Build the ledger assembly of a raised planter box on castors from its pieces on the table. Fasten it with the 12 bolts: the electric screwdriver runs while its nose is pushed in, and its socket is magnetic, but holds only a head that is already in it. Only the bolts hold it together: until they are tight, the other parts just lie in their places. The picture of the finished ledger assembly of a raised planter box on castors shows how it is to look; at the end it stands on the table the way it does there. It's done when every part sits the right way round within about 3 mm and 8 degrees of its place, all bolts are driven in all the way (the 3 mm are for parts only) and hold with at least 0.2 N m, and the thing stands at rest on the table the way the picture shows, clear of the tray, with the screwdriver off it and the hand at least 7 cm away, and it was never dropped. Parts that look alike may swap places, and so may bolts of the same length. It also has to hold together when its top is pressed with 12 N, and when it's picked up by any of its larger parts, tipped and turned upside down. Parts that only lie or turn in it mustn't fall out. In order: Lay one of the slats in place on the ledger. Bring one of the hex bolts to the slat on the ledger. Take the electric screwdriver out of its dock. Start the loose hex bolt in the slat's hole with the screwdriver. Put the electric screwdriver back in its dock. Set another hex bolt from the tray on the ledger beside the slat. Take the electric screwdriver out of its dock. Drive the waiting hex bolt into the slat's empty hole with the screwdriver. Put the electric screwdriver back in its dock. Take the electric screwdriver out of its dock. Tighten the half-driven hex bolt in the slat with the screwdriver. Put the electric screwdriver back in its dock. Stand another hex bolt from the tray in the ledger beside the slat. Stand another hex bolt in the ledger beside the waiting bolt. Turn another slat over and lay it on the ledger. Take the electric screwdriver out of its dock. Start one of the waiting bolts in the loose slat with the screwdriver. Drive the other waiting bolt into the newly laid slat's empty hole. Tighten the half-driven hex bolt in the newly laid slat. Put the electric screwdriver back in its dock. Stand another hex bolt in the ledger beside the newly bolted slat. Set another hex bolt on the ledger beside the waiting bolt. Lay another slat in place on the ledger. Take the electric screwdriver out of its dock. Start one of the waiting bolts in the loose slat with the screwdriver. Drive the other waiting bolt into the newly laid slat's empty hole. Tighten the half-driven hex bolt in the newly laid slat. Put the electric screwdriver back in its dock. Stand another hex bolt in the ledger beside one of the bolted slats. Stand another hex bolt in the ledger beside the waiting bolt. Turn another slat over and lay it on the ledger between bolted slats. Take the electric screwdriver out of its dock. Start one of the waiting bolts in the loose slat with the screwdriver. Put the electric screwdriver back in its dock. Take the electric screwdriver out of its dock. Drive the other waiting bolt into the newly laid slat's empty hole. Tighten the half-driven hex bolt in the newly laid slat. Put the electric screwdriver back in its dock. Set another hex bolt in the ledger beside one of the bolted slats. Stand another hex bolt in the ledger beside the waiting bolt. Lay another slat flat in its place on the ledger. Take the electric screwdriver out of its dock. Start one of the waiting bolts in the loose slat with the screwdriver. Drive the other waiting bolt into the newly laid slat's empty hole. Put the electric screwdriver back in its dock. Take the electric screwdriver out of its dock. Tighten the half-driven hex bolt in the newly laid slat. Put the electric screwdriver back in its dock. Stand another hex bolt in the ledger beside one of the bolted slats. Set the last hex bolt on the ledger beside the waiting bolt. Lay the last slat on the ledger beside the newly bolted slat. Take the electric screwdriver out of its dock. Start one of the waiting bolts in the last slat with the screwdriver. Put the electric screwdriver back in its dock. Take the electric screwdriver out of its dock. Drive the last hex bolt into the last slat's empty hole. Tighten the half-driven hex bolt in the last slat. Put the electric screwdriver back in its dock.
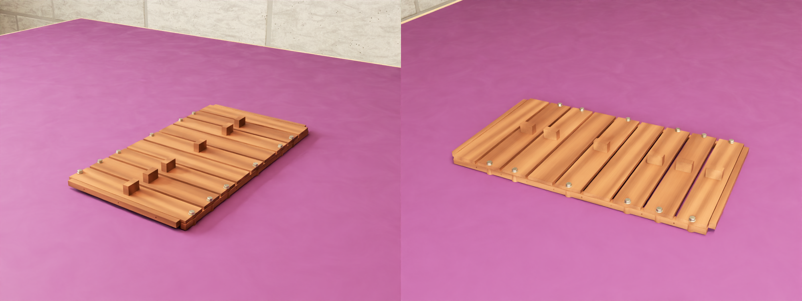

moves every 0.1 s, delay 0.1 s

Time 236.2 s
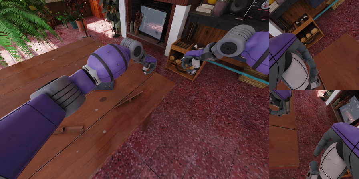C550 R567582357500600500470500596005t517533607i518561608m507544574r490540566e618525274 L523596369504600505426507433000t518460605i519447607m507455563r490457556e454554296 E495550

B490524518
B490526518
B489528520
B488529521
